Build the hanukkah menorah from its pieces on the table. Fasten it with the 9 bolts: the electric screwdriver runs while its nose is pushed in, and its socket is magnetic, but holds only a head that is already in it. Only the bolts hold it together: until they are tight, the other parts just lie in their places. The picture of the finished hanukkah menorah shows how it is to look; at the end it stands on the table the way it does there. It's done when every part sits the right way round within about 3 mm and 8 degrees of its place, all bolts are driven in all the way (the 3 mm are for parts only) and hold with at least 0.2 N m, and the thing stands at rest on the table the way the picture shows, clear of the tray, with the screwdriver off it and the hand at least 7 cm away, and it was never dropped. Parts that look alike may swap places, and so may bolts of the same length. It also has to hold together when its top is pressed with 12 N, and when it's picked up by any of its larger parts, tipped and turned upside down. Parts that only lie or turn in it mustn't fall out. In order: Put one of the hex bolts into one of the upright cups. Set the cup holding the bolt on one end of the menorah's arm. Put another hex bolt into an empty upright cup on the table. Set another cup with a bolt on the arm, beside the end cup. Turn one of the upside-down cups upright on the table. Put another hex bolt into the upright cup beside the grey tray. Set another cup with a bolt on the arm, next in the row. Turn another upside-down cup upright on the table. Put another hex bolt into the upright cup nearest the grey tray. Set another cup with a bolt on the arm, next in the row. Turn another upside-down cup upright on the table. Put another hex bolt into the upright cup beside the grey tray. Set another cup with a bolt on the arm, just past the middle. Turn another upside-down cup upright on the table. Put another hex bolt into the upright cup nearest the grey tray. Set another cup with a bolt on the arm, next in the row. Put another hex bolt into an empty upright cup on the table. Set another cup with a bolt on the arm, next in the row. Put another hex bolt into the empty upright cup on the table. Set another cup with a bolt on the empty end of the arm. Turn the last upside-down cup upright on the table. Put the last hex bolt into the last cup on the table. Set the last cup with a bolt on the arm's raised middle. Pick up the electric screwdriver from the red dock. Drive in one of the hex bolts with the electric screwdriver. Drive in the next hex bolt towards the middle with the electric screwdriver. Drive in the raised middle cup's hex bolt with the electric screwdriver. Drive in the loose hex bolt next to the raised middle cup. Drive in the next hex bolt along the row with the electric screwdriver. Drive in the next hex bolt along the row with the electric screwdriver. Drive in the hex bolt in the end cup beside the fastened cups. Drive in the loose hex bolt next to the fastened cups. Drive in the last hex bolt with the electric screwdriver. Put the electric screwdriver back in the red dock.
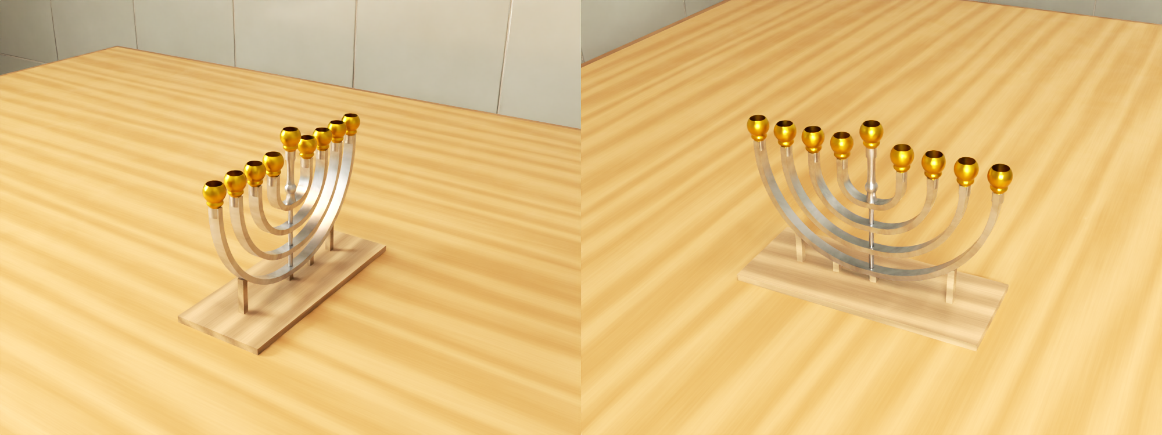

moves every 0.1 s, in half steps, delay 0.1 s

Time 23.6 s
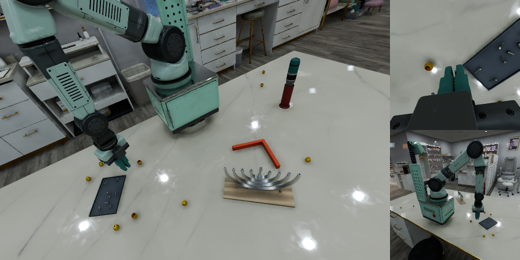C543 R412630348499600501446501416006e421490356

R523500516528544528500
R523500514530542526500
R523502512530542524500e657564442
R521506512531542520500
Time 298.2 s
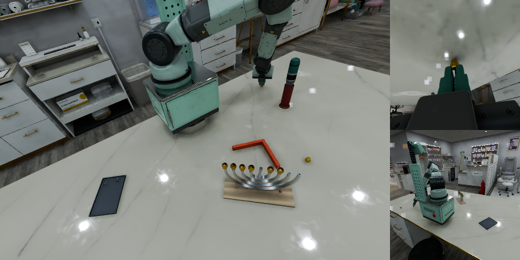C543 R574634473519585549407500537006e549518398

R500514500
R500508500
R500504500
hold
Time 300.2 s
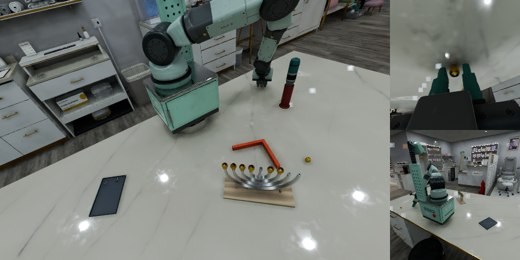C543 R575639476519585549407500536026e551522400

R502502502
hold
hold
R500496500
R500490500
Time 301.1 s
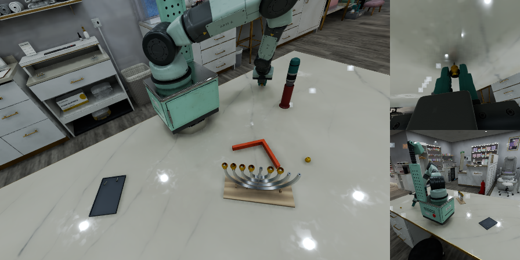C543 R575636476520585549407500537017e550520401

hold
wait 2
R500498500
hold
hold
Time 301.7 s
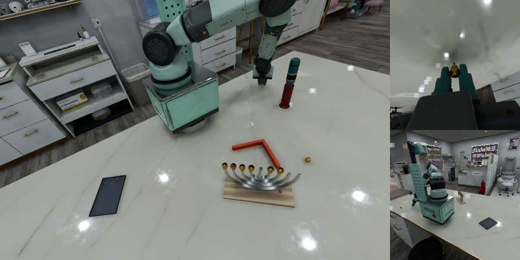C543 R575636476519585549407500537017e550520401

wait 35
R500490500
R500476500
R500448500
R498424500
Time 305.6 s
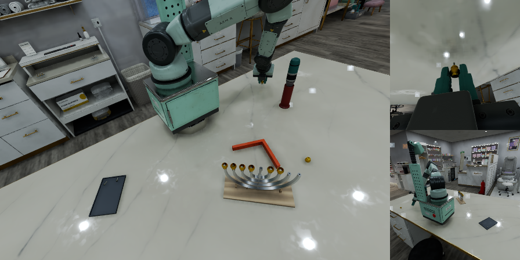C543 R575632476519585549407500537017e549517401

R500404500
R500396502
R500390502
R498394500500498502500
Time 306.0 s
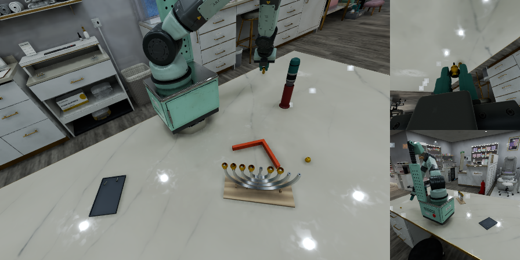C543 R575612476520585549407500537017e541498405

R495402482496492504500
R493414457490486505500
R489444429482478505500
R487482411477470506500
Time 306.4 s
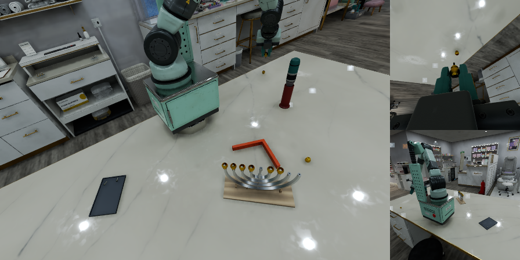C543 R574592470514588546405500530017e525478415

R486506397475466506500
R486514393476466504500
R486514393478466502500
R486512393478466500500
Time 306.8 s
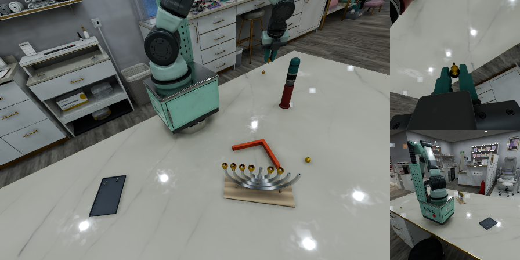C543 R571592449502595532400500507017e520474415

R486510393482468501500
R484508395486468501500
R482508392490466499500
R482508392494466498500
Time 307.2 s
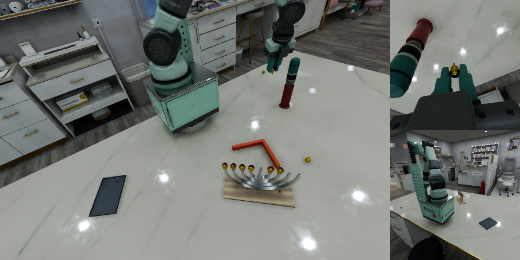C543 R567594427496598521402500483017e519473410

R480506392496466500500
R480506392498466502500e494506439
R480506388500466500500
R482506392500468500500
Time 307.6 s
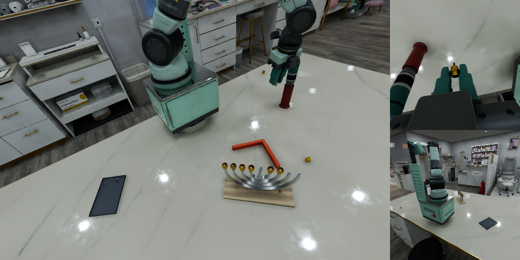C543 R563595404491598518409499459017e517474399

R482506390500468500500
R484508393500468500500
R484510389500466500500
R486510393500466502500
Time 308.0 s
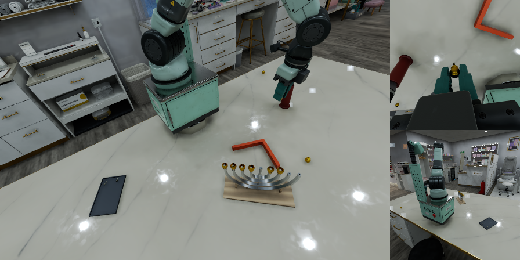C543 R559597380488598516421500438017e515476386

R484510389502466504500
R482508390504468506500
R482506390505468508500
R486504393507466513500
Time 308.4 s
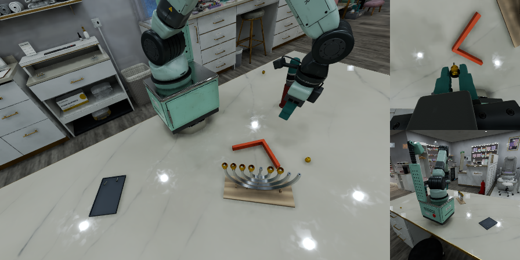C543 R556599357481597514439500421017e515482374

R486504395509466517500
R484506396511468519500
R484508398510470521500
R485508401508470523500
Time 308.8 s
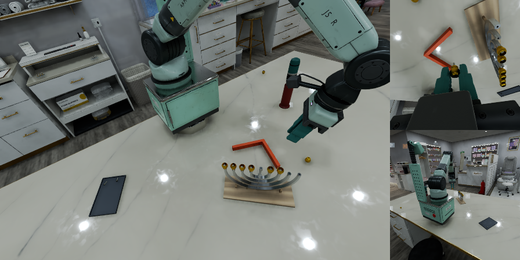C543 R552599335466593515459500409017e517494362

R486508413506472523500
R491508429505478518500
R495512454501486512500
R498514476500492506500
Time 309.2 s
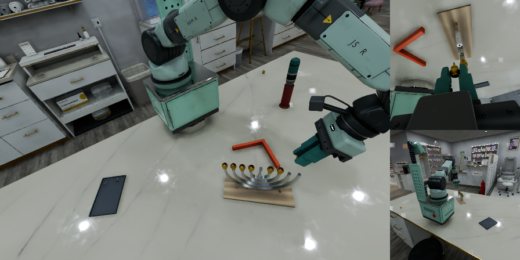C543 R550601318450586512476500403017e522510355

R499510490
hold
hold
hold
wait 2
